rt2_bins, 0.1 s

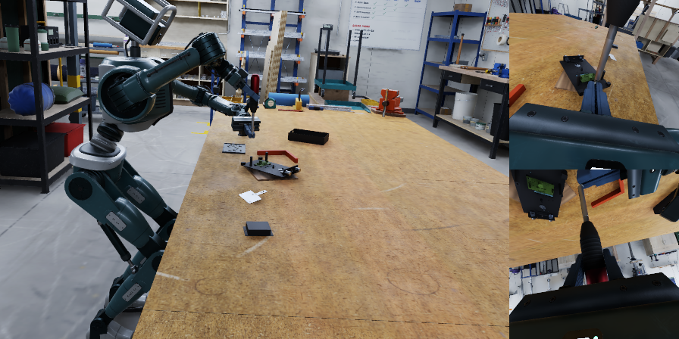R 477 35 256, 79 -2 -61, 3 100 0, 34. L 468 48 104, 25 -94 -24, -97 -26 0, 2. Base. Camera 434 -1713 511, 3 95 -30, 100 -1 6

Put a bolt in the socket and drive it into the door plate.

0 128 128 128 129 129 113 255 128 128 128 128 128 128 255 128 128 128
